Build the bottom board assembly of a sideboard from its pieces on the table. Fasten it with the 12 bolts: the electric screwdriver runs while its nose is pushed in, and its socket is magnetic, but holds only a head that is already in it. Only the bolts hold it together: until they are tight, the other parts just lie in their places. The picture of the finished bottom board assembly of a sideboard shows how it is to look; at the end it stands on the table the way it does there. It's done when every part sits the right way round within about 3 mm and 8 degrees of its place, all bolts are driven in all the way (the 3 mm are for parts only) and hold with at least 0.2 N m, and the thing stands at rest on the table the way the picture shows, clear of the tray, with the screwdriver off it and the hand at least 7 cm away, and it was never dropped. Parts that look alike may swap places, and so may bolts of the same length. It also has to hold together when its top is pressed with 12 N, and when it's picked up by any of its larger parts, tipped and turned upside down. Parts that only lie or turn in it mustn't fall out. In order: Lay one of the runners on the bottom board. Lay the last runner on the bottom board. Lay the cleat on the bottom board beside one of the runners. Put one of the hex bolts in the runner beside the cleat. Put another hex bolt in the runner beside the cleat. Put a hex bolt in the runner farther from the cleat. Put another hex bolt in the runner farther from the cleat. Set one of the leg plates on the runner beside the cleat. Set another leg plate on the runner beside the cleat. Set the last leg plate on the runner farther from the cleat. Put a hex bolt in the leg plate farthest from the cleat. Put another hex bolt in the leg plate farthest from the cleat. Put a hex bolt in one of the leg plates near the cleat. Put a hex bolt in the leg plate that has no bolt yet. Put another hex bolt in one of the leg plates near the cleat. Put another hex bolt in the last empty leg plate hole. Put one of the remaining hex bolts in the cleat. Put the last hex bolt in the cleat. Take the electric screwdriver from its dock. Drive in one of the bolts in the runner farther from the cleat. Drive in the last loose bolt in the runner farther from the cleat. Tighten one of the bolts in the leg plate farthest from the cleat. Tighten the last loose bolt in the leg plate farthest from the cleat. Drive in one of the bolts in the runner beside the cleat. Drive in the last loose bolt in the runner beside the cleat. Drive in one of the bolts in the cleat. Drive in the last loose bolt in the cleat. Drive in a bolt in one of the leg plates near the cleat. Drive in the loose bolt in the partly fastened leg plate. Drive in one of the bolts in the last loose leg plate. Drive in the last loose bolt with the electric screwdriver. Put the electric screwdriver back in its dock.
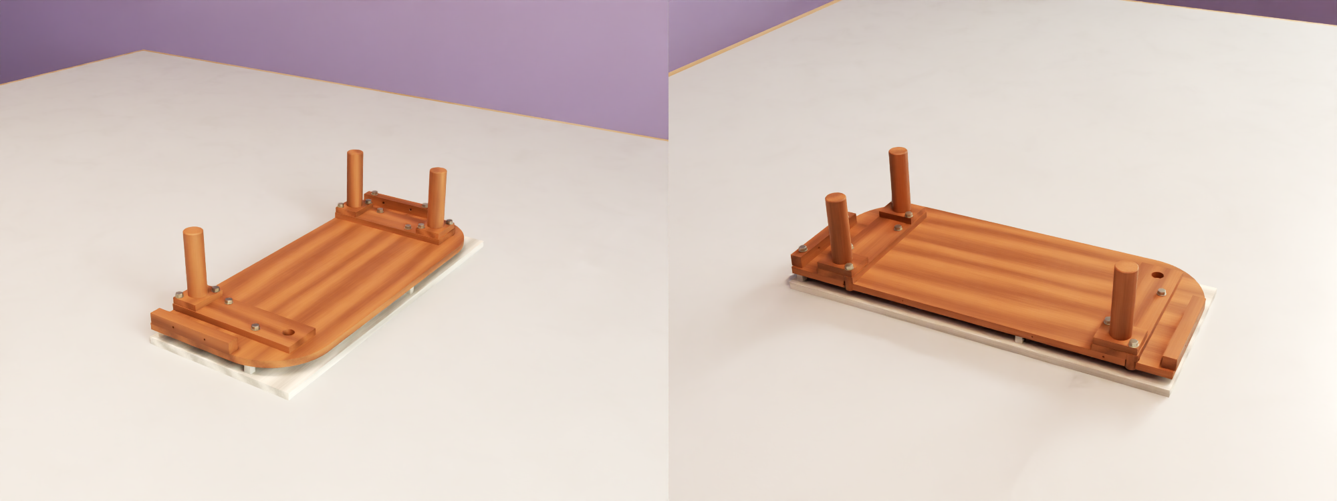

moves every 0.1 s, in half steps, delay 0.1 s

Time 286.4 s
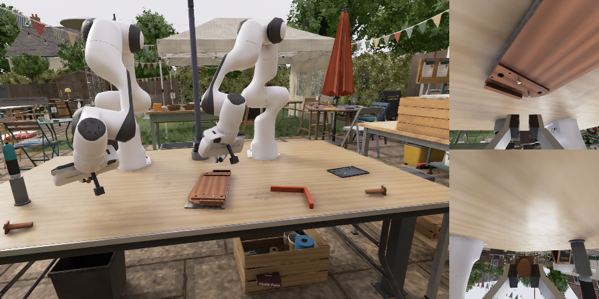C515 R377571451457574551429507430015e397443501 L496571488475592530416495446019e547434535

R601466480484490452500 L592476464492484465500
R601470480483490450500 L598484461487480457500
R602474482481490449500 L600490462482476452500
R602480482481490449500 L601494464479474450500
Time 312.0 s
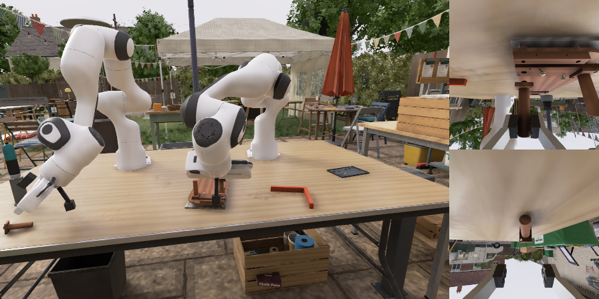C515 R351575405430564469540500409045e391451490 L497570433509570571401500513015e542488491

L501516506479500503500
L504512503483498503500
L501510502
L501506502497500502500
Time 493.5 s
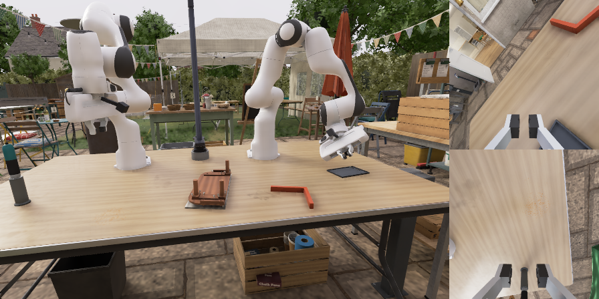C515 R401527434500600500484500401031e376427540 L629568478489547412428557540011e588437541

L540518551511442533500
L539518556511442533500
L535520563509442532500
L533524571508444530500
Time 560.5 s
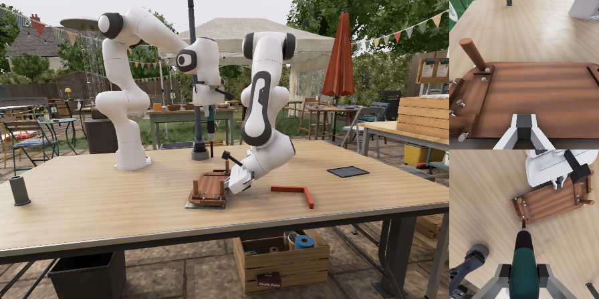C515 R487523493500600499455499411032e390427547 L497584452416553510512500599000e550455507

L498506501
hold
L499506503
L501508502
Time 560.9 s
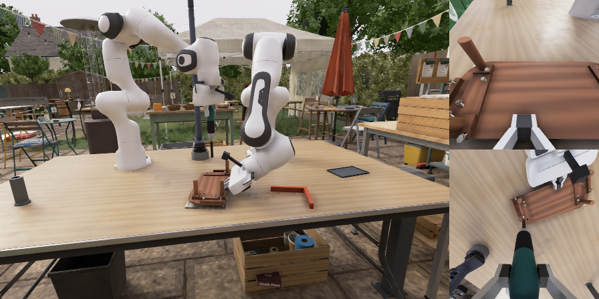C515 R487523493500600499455499411032e390427547 L497584452416553510512500599000e550455506

hold
L501510502
L501512502
hold
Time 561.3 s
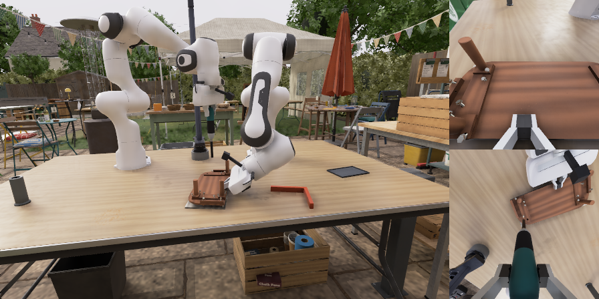C515 R487523493500600499454499411032e390427547 L497584452415552510512500599000e550456506

hold
hold
hold
hold
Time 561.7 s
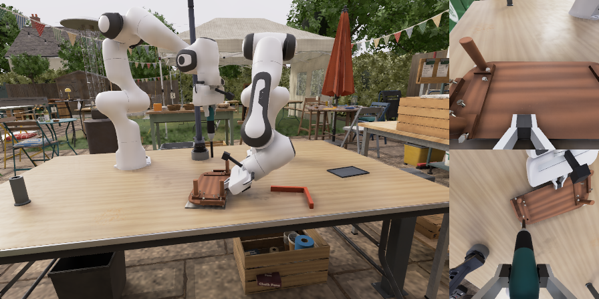C515 R487523493500600499454499411032e390427547 L497584452415552510512500599000e550456506

hold
hold
hold
hold
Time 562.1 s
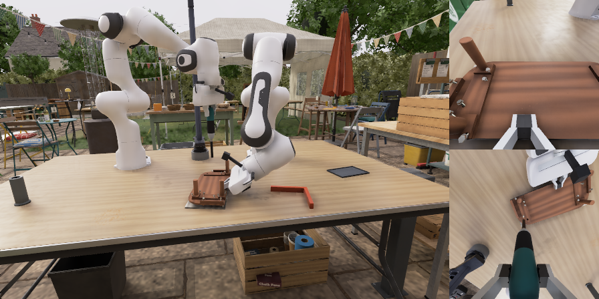C515 R487523493500600499454499411032e390427547 L497584452415552510512500599000e550456506

hold
hold
hold
hold
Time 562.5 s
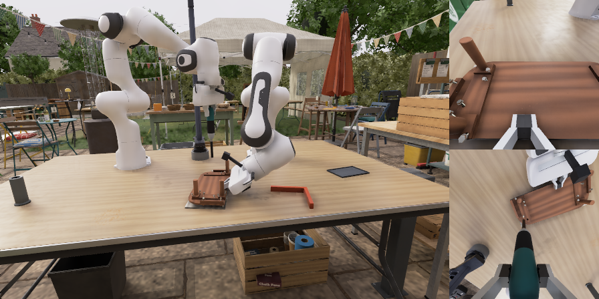C515 R487523493500600499454499411032e390427547 L497584452415552510512500599000e550456506

hold
hold
hold
hold
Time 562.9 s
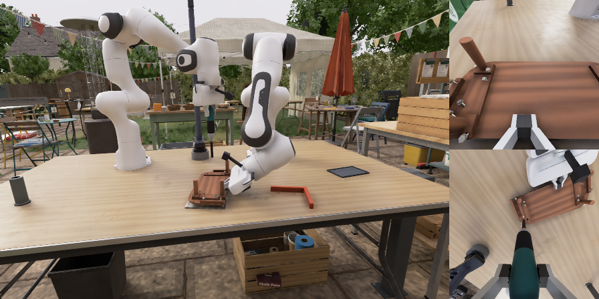C515 R487523493500600499455499411032e390427547 L497584452415552510512500599000e550456506

hold
hold
hold
hold
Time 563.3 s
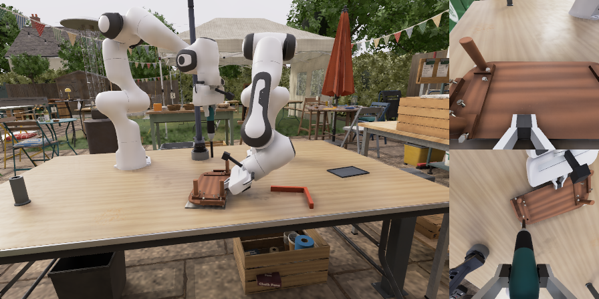C515 R487523493500600499454499411032e390427547 L497584452415552510512500599000e550456506

hold
hold
hold
hold
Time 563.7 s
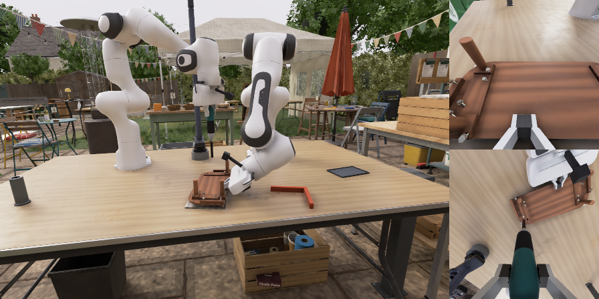C515 R487523493500600499454499411032e390427547 L497584452415552510512500599000e550456506

hold
hold
hold
hold
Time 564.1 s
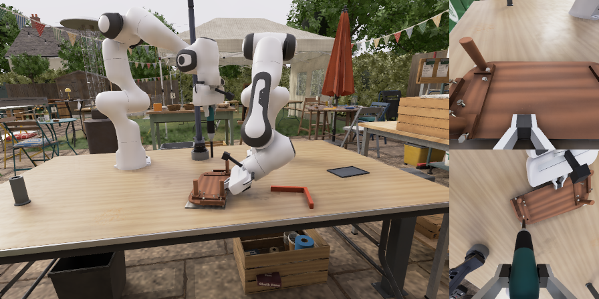C515 R487523493500600499454499411032e390427547 L497584452415552510512500599000e550456506

hold
R505508497
R510522494
R516540488
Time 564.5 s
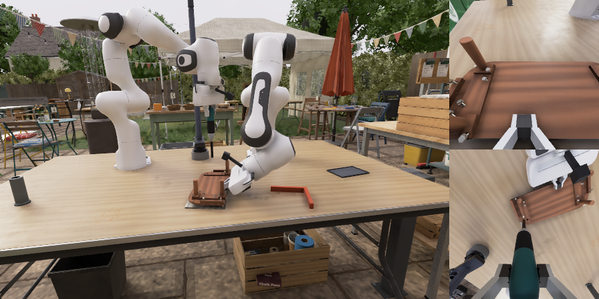C515 R488523493500600499455499411032e391427546 L497584452415552510512500599000e551456506

R521552484
R520552487
R512542493
R506532499499500498500
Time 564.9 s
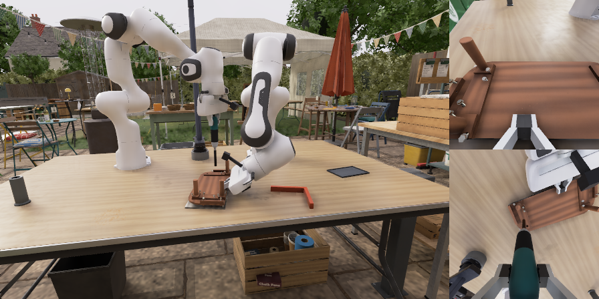C515 R491533490499600500454499411032e397429539 L497584452415552510512500599000e550456506

R502530499
R500522500
R500514500
R500506500
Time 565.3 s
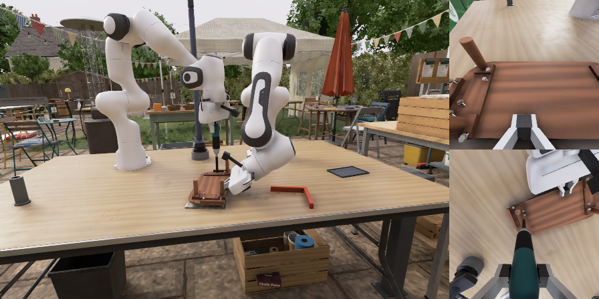C515 R492540490500600499454499411032e400430536 L497584452415552510512500599000e551456506

R500504500
R500504500
hold
hold
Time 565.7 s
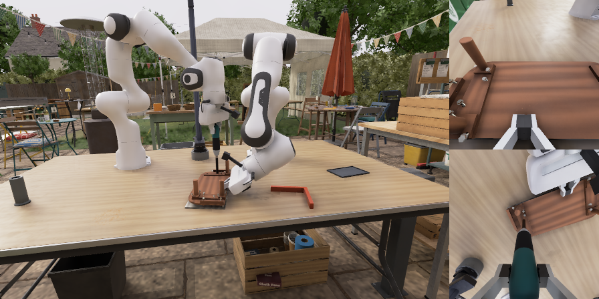C515 R492540490500600499454499411032e400430536 L497584452415552510512500599000e551456506

hold
hold
hold
hold
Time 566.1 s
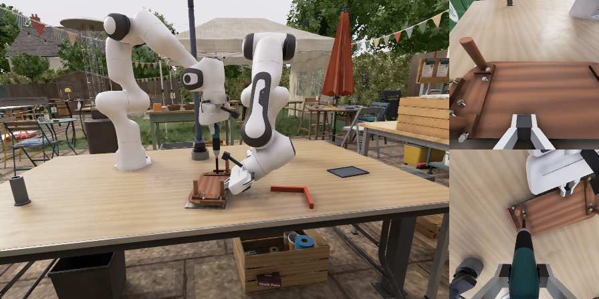C515 R492540490500600499454499411032e401430535 L497584452415552510512500599000e551456506

hold
hold
R500502500
R500496500
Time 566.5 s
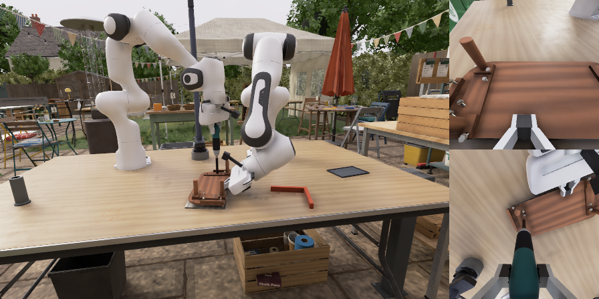C515 R492540490500600499454499411032e401430535 L497584452415552510512500599000e551456506

R498486501
R495474503
R488474507
R480486513
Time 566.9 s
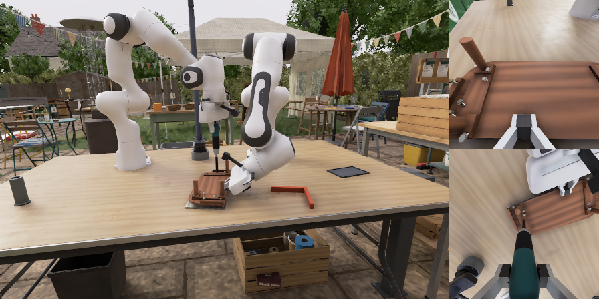C515 R492538490500600499454499411032e399429537 L497584452415552510512500599000e551456506

R477496515
R478502514
R484504509
R491506505
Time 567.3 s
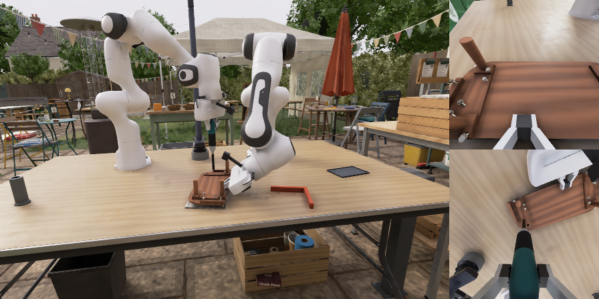C515 R488537493500600499454499411032e395428541 L497584452415552510512500599000e551456506

R497502502
R498502501
hold
R502500499
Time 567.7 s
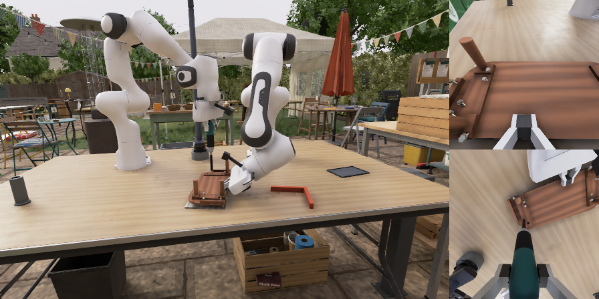C515 R486538494500600499454499411032e395428542 L497584452415552510512500599000e551456506

hold
R503500501
R501498502
R499498503
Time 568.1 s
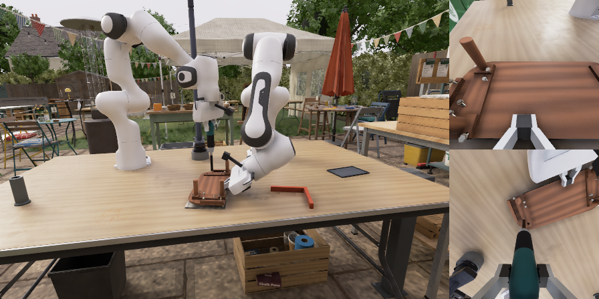C515 R487538494500600499454499411032e395428541 L497584452415552510512500599000e551456506

hold
R498500501
R499500498
hold
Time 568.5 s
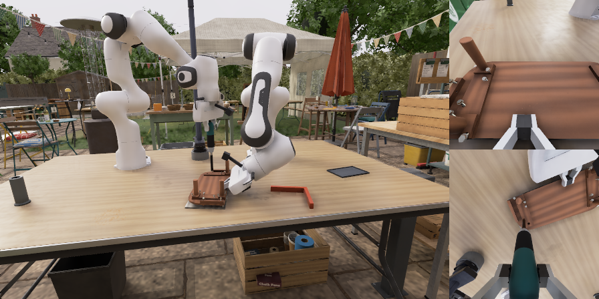C515 R487538494500600499454499411032e395428542 L497584452415552510512500599000e551456506

R501502497
hold
R502498499
R502500499
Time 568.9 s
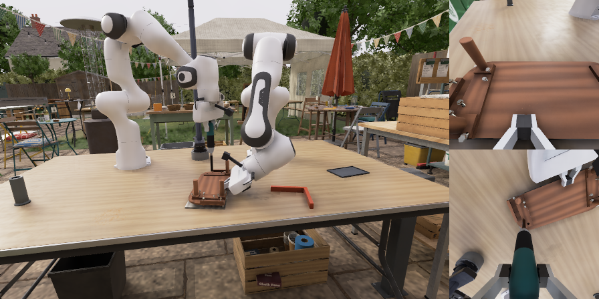C515 R487538494500600499454499411032e395428541 L497584452415552510512500599000e551456506

R503500498
R503500498
R503500498
R503498498
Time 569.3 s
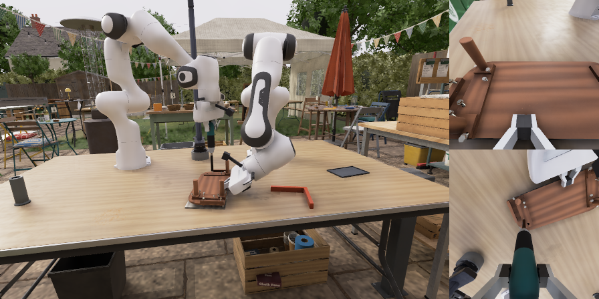C515 R487538493500600499454499411032e396428541 L497584452415552510512500599000e551456506

hold
R500498500
hold
R500500500
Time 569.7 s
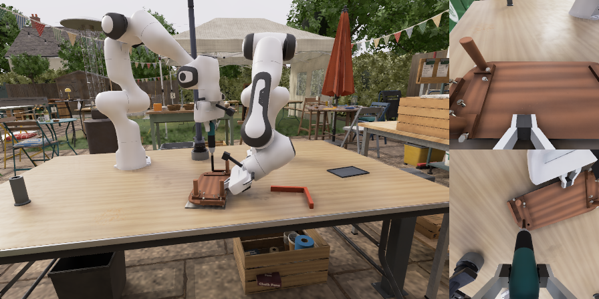C515 R487538493500600499454499411032e396428541 L497584452415552510512500599000e551456506

R500500500
hold
hold
hold
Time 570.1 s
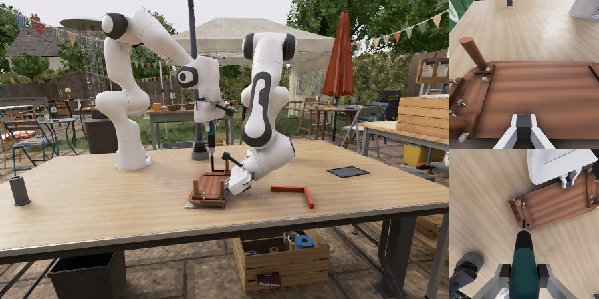C515 R487538493500600499454499411032e396428541 L497584452415552510512500599000e551456506

hold
hold
hold
hold
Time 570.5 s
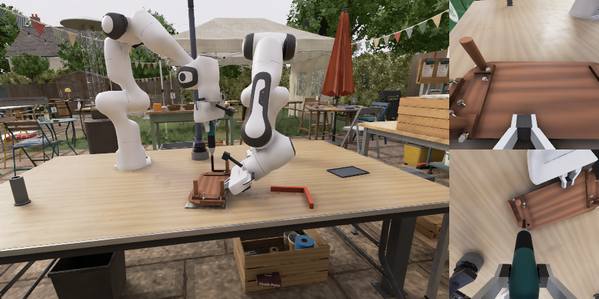C515 R487538493500600499454499411032e396428541 L497584452415552510512500599000e551456506

hold
hold
hold
hold
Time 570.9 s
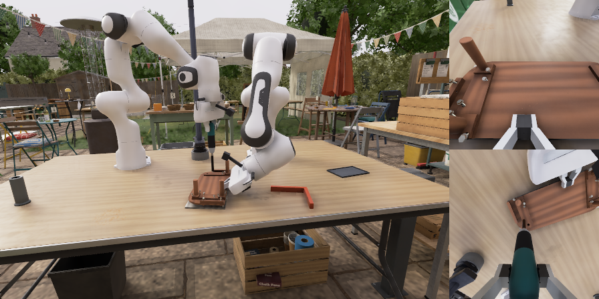C515 R487538493500600499454499411032e396428541 L497584452415552510512500599000e551456506

R500498500
hold
R500496500
hold
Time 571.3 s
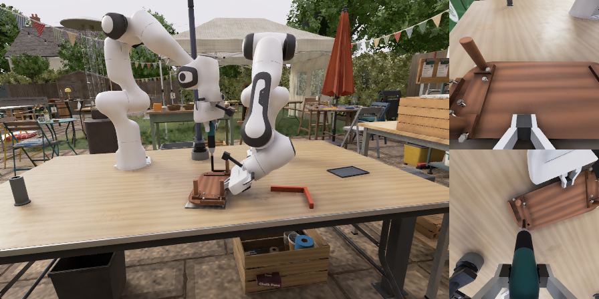C515 R487538493500600499454499411032e396428541 L497584452415552510512500599000e551456506

R500498500
R500500500
R500502500
hold
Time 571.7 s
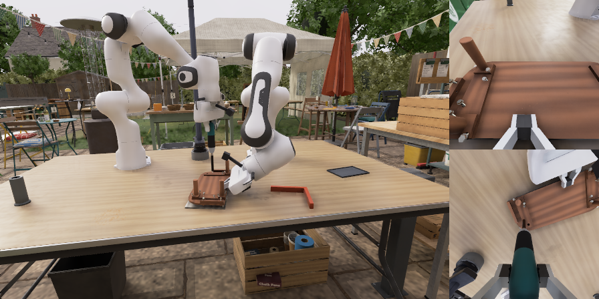C515 R487538493500600499454499411032e396428541 L497584452415552510512500599000e551456506

hold
hold
hold
hold
